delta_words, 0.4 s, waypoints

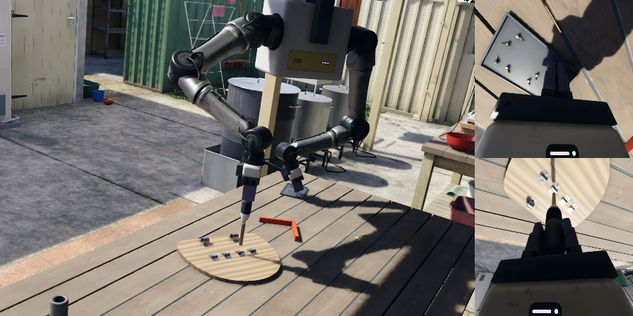R 113 586 1505, 0 100 0, -10 0 -99, 31. L 363 768 2113, 45 89 9, 21 0 -98, 2. Base. Camera 801, 4 30 95, 99 -13 0

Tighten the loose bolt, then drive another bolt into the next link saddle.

R right 9 down 16 near 14 close 31 L right 1 up 19 tipaway 0 open 1 B500500500
